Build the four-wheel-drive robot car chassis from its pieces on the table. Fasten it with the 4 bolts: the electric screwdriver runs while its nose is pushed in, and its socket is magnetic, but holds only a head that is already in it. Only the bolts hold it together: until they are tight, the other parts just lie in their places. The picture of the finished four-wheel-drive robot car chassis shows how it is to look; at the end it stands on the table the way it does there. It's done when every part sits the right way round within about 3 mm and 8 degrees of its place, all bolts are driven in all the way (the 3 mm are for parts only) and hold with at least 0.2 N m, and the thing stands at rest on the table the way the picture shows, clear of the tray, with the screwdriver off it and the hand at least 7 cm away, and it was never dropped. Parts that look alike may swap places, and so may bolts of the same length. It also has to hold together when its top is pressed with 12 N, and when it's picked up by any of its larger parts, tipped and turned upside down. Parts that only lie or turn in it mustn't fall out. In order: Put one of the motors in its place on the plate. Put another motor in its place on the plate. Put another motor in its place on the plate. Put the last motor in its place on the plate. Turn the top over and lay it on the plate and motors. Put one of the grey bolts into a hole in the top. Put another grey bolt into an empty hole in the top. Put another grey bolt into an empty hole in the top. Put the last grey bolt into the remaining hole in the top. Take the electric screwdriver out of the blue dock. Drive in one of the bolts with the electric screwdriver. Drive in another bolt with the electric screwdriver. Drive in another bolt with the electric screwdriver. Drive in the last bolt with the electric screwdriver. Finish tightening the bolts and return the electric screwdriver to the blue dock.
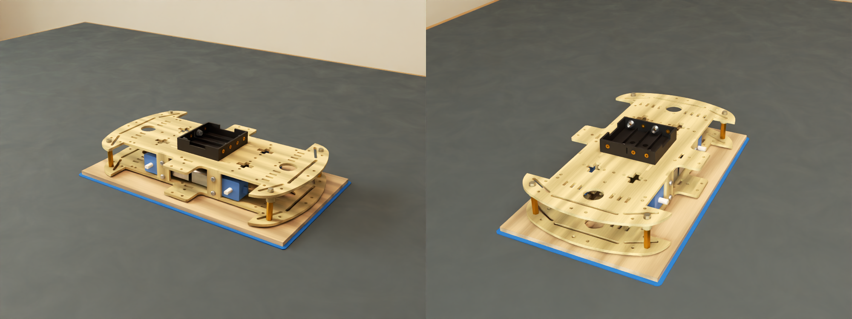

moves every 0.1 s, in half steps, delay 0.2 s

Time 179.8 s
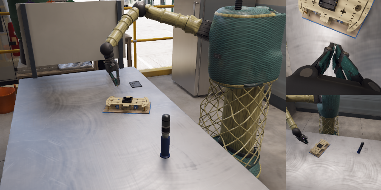C523 R456656681524596484403523495007e496549785

R474528448480480524500
R483532469487488515500
R493534489495496508500e494522497
R498526498
hold
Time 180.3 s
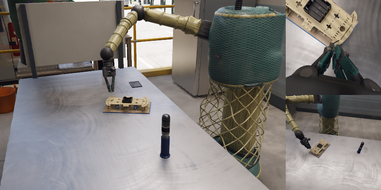C523 R448663667509595469404501474007e493555781

hold
hold
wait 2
R502500500
hold
hold
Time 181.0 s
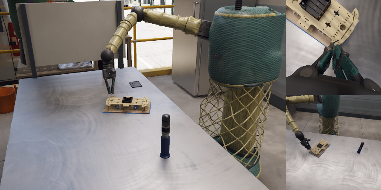C523 R448665667508595469403500474007e493557781

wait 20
R500502500
R500504500498500498500
R500504498
R500506500
hold
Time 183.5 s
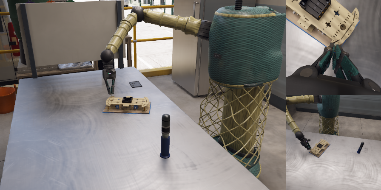C523 R448666667509594468403500474007e493557781

R502504500
R500504498
R500504498
R502502500
R502502500
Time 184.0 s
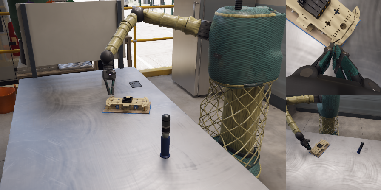C523 R448667667509594468403500474007e492558780

R500502500
R500502498
hold
hold
hold
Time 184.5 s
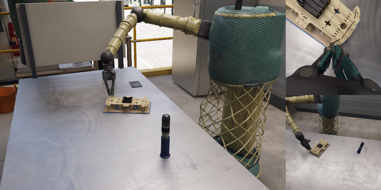C523 R448668667509594468403500474007e492558780

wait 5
R502504500
R506504498
R506504498500498500500
R504502500
R500500502500500500500
hold
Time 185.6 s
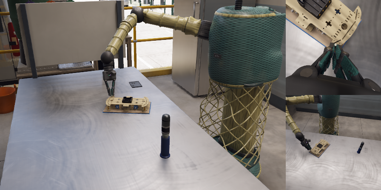C523 R449669667509594468404500473007e492558780

R498500502
R496498502
R496498500
hold
R500500498
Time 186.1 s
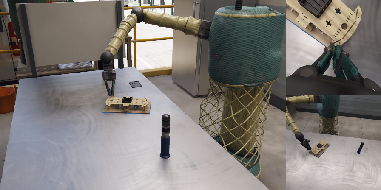C523 R448669667509594467404500473007e492559781

R500500498
R502500498
R504500498
hold
R504500500
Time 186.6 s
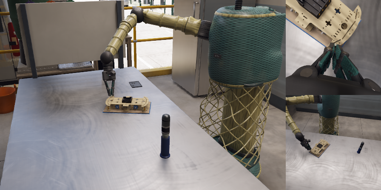C523 R448669667509594467404500473007e492559780

R502500500
R500500502
hold
hold
hold
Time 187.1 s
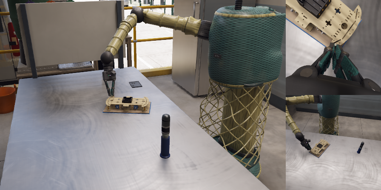C523 R448669667509594467404500473007e492559780

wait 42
R500500498
hold
R500500498500500500507
hold
hold
hold
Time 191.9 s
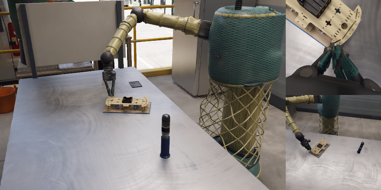C523 R448669667509594467404500473011e492559780

R502492500
R502474502
R505456512506502498500
R515450539519508490500e511466511
R528456568535514485500
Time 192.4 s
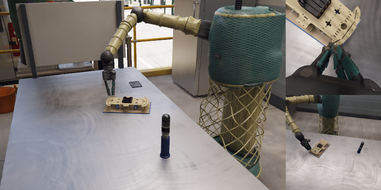C523 R448667667509594467404500473014e493558781

R537472589547518480500
R544486599555520480500e509454483
R542492601559522481500
R540492601561522485522
R540494601561520487500e501464464
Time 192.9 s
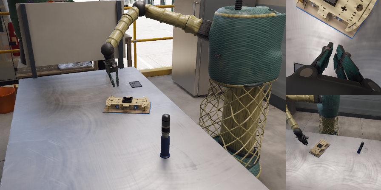C523 R456658686520598496402519490014e496546782

R543498605561520491500
R541502605562518493500
R540506601564516497500e496482448
R540510601564516499500
R542512601562512501500
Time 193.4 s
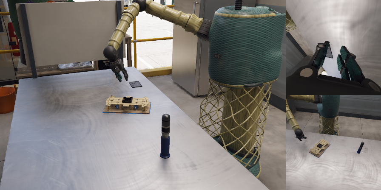C523 R467657714533585541406526522036e497537774

R540518597558510503500e487502443
R535526583553508506500
R527532564541504505500e484526451
R517536541528502504500
R509536517514500501500
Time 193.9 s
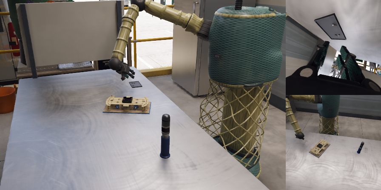C523 R478662739539555574410506542036e494537761

R504528504
R502514498
hold
hold
hold
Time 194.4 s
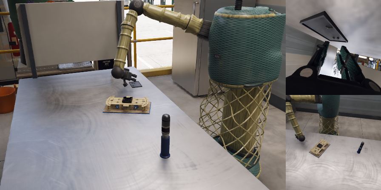C523 R480670745539545580410500543036e492543754

hold
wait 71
R500500500500498500477
R500500502500492500500e500500500
R500500502500488500500
R500502500500490500500
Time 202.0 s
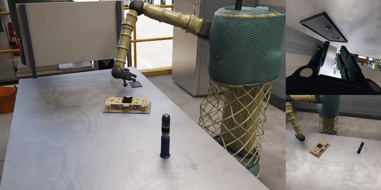C523 R480670745537545581409500542024e492542754

R500506498500492500500
R500512500500492498500
R500514500500492498500
R500512502500494500500
R502508500
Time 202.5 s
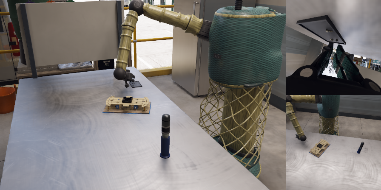C523 R479672745531545584406501534013e491543752

R502506500
R502504500500500500497
R502500498
R504498498
hold
